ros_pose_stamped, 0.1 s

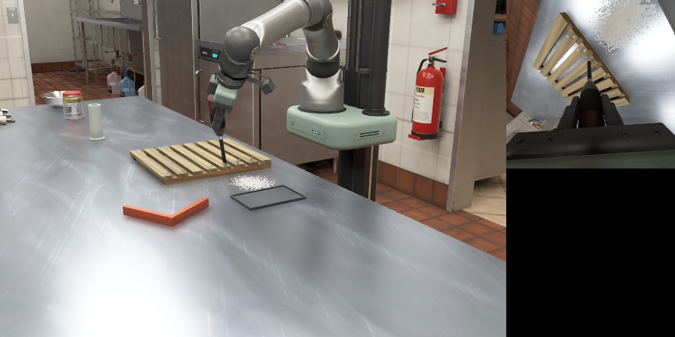R 575 317 161, 0 -55 -84, 56 70 -45, 35. Base. Camera 1147 1540 455, -46 -84 -30, -88 48 0
pose: {position: {x: 0.5745, y: 0.3165, z: 0.1607}, orientation: {x: 0.278, y: 0.917, z: -0.274, w: 0.086}}
gripper: {position: 0.0351}
base: {forward: 0.0000, left: 0.0000, turn_left: 0.000}

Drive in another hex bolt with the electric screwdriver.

pose: {position: {x: 0.5688, y: 0.3098, z: 0.1771}, orientation: {x: 0.285, y: 0.921, z: -0.245, w: 0.099}}
gripper: {position: 0.0253}
base: {forward: 0.0001, left: 0.0001, turn_left: 0.000}
